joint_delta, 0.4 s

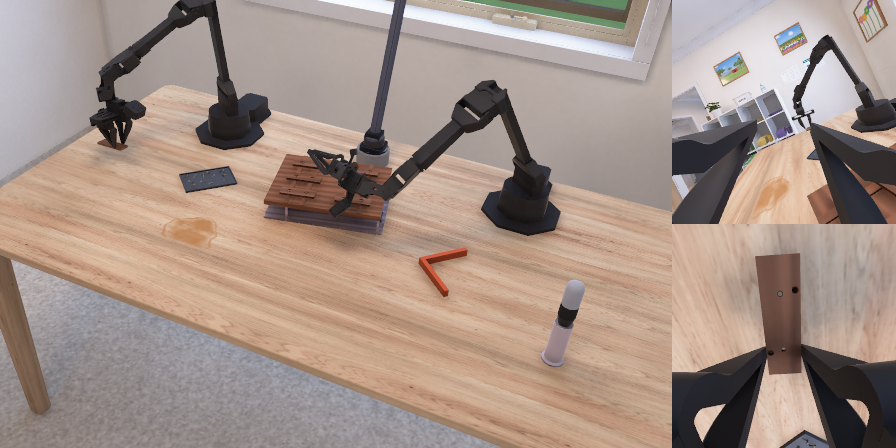R joints -37 7 115 7 58 54, 352 -665 56, 7 8 -99, -99 10 -6, 30. L joints 43 31 100 131 71 6, 376 -20 212, -1 -97 26, -87 -12 -49, 48. Camera 1721 614 1085, -74 -31 -59, -42 91 4

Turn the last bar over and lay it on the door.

R577490458613548475490 L500500500500500500499
